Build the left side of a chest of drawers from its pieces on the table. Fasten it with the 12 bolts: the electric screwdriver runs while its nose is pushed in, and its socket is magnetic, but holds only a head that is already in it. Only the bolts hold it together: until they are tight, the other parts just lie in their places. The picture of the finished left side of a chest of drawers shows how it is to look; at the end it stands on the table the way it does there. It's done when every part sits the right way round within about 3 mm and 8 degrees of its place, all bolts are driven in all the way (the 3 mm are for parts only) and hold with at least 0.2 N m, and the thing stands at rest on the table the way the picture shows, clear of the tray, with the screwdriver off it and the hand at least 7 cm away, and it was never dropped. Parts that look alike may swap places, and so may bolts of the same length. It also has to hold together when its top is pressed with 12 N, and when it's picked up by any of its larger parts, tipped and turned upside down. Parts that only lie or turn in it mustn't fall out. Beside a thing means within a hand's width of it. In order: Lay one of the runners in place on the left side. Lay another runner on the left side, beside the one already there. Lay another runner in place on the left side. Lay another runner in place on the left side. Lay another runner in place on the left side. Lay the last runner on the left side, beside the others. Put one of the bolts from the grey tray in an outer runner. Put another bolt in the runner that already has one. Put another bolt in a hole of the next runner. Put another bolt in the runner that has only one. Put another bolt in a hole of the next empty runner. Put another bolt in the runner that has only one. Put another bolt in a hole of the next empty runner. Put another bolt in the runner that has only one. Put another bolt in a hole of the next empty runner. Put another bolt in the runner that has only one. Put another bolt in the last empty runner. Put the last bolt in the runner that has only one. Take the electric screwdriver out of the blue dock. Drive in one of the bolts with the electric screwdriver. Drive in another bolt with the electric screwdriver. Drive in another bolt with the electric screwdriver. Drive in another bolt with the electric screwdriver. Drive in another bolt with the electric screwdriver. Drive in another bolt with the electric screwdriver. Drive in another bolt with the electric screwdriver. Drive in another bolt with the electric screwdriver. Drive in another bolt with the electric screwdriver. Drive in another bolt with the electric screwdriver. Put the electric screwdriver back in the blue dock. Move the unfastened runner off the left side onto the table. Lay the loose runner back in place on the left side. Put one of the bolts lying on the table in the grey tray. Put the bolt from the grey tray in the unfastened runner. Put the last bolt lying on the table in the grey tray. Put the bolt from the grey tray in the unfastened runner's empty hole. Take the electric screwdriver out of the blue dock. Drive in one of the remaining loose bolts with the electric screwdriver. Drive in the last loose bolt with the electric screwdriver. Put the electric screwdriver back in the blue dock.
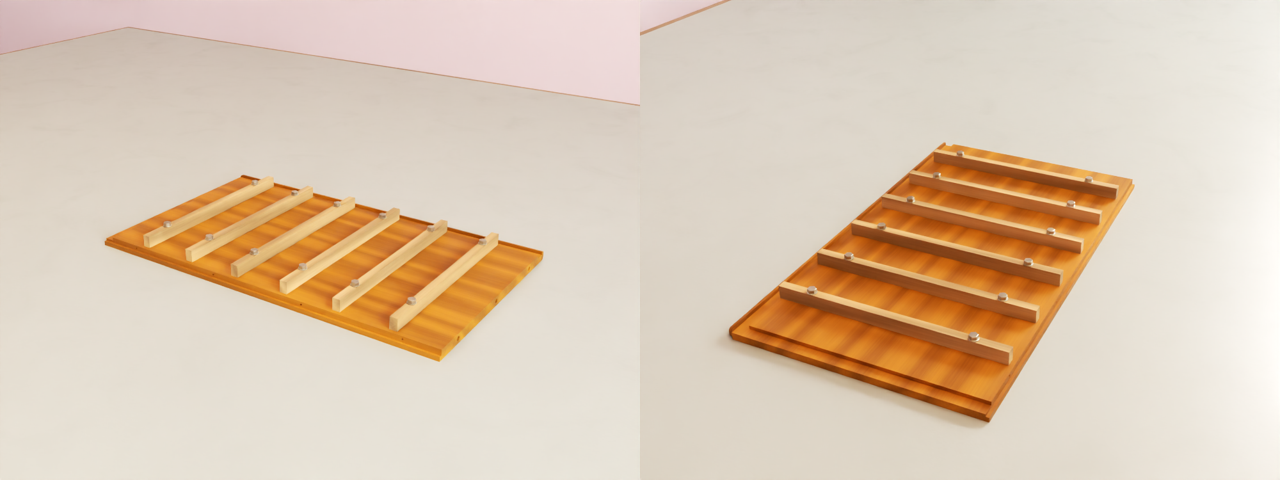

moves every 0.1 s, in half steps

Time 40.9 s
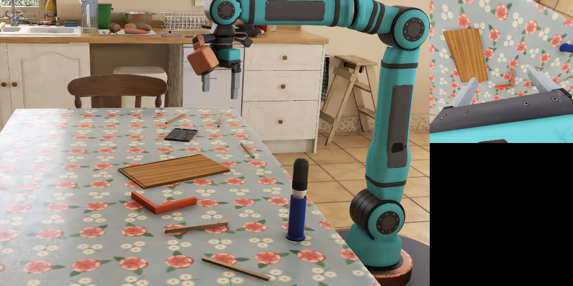C517 R507588642501600500568499427106

R492540450502508497500
R486556434505512496492
R481570419505514496500
R479580408505516496492
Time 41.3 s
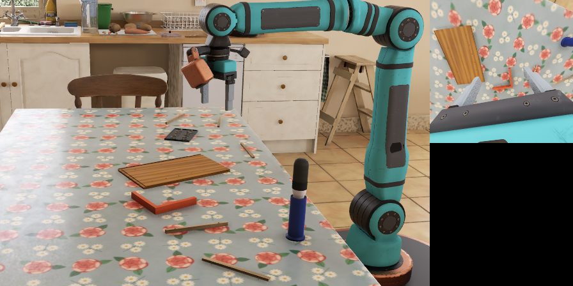C517 R505596633503600502564500423092

R480584402503516495500
R482588398503516495492
R483588397503516495500
R486590396503516495493
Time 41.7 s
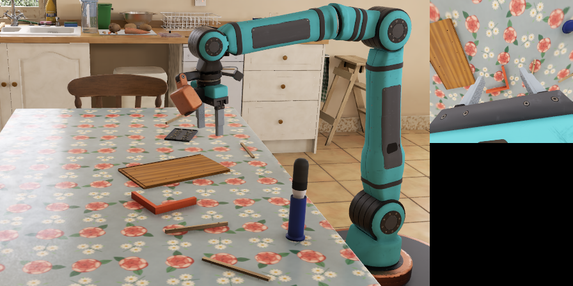C517 R501610618506600504557500418076

R484590395503516495500
R485588398503516495492
R482586398503516495500
R482584398502518494492
